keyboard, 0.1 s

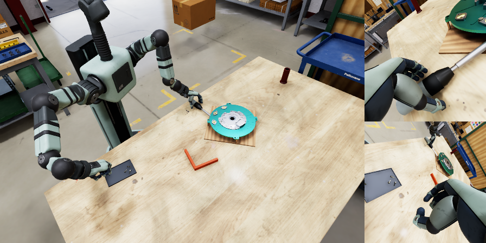R -374 788 475, 0 100 0, 71 0 70, 7, tips 14 25 91, 15 54 92, 6 36 62, -8 34 55. L 24 963 1070, 20 95 -25, -80 1 -60, 64, tips 13 -1 104, 18 -78 105, 4 -78 105, -10 -78 102. Base. Camera 983, -5 72 69, 100 7 0

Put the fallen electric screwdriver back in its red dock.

-
